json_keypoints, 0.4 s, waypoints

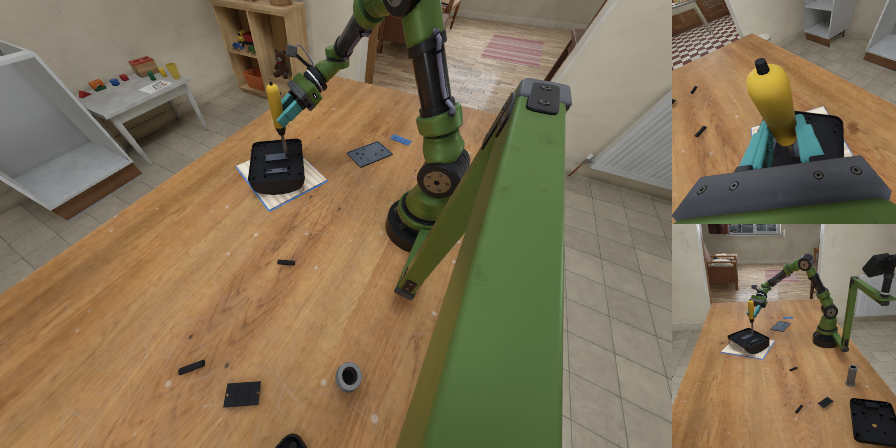R 456 -21 201, 45 72 -53, 85 -53 0, 33. Camera 16 436 537, 29 -51 -81, -87 -49 0
{"arm": {"points": [402.5, -107.6, 264.7, 433.6, -7.0, 201.4, 478.6, -34.9, 201.3]}}

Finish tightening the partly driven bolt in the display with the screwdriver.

{"arm": {"points": [400.2, -107.4, 260.0, 436.6, -9.1, 197.8, 473.0, -32.0, 197.8]}}
